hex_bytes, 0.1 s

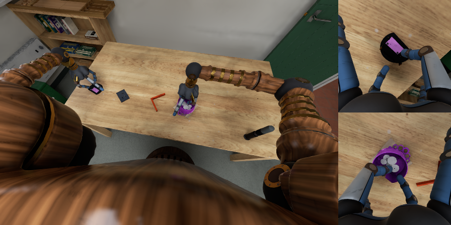R 123 703 428, 0 100 0, -81 0 59, 24, tips 0 -22 179, 146 0 157, 0 22 179, -146 0 157. L -658 757 629, 3 100 5, -52 6 -85, 57, tips 0 38 179, 146 0 158, 0 -39 179, -146 0 158. Base. Camera 832, 0 90 43, 100 0 0

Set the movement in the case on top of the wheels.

800800800800800800DF98008008008008008008008008008008008008017FF81A800800800B4C800800800800800800800800800800800800800800800
